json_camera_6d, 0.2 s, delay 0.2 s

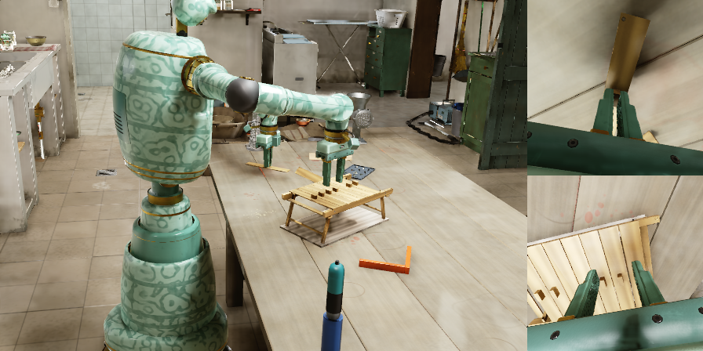R 201 13 1665, -3 94 34, -75 20 -63, 44. L 16 -46 2194, -2 94 34, 48 -29 83, 7. Base. Camera 1507, 2 -94 -34
{"right": {"position": [0.201, 0.013, 1.665], "rotation": [0.658, 0.270, -0.703, -0.752, 0.204, -0.626], "gripper": 0.044}, "left": {"position": [0.016, -0.046, 2.194], "rotation": [-0.878, -0.177, 0.445, 0.479, -0.287, 0.830], "gripper": 0.007}, "base": [0.000, 0.000, 0.000]}

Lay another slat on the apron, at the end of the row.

{"right": {"position": [0.201, 0.013, 1.665], "rotation": [0.658, 0.272, -0.703, -0.753, 0.204, -0.626], "gripper": 0.044}, "left": {"position": [0.027, -0.130, 2.194], "rotation": [-0.969, -0.104, 0.223, 0.244, -0.318, 0.916], "gripper": 0.000}, "base": [0.000, 0.000, 0.000]}
